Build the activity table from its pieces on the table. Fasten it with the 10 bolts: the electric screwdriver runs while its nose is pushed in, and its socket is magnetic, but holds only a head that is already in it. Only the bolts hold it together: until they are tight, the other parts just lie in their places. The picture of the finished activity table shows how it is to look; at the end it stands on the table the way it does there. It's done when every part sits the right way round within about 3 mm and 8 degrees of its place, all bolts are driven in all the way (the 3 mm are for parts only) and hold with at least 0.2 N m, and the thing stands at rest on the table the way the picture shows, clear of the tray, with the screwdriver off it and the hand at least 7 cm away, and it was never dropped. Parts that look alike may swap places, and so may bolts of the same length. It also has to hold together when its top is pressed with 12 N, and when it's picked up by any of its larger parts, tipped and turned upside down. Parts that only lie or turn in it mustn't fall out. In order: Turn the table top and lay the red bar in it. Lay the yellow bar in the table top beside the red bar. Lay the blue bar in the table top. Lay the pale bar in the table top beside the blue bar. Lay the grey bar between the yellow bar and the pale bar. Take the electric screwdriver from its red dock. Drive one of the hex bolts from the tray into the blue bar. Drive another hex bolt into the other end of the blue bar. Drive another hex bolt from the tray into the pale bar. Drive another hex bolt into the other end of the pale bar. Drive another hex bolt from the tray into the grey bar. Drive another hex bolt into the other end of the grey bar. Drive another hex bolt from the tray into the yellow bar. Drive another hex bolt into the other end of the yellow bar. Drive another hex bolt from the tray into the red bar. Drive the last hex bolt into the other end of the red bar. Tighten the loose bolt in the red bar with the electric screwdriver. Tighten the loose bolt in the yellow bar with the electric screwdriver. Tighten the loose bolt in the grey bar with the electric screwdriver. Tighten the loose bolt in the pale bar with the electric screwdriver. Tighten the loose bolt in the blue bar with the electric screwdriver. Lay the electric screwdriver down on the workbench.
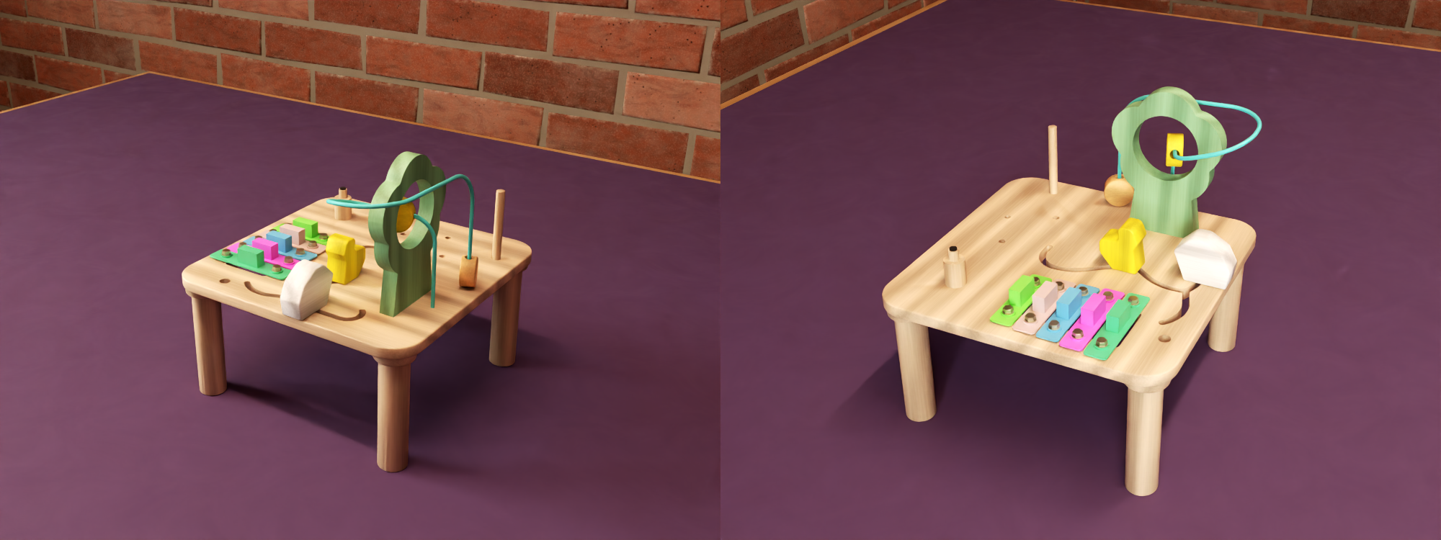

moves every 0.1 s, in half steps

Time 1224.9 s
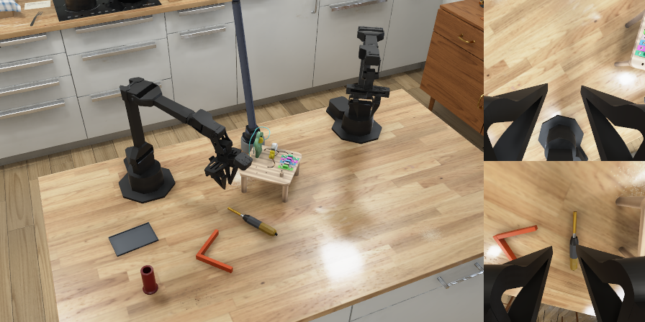C539 R482788576512599491561500579030 L608764640498598480403502523041

R421388523494496491500
R427390522494496489500
R437392519494496489500
R446406515494496489500
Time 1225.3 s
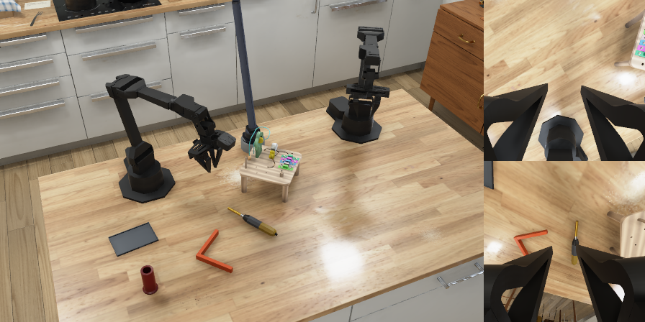C539 R471773580515598490559499581030 L608764640498598480403502523041

R459418511
R471438508
R482454504
R490466502
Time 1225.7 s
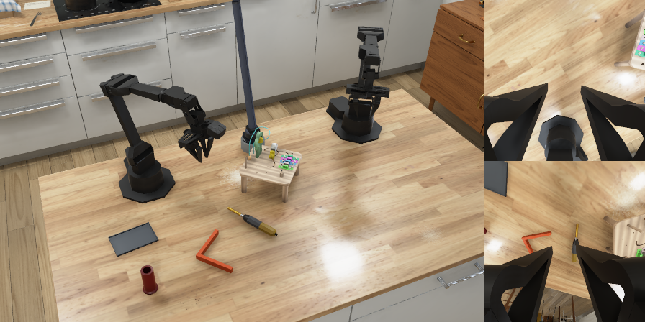C539 R465765582517598489558499581030 L608764640498598480403502523041

hold
hold
hold
hold
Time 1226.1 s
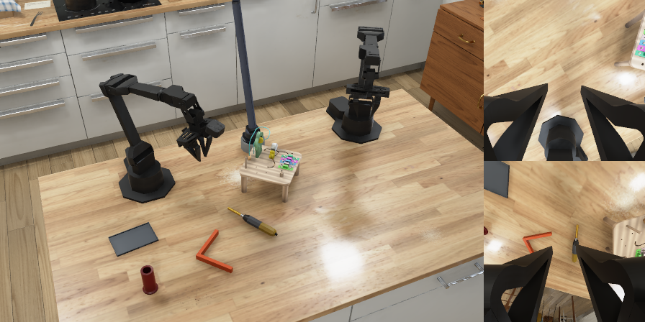C539 R464765582517598489558499581030 L608764640498598480403502523041

hold
hold
hold
hold
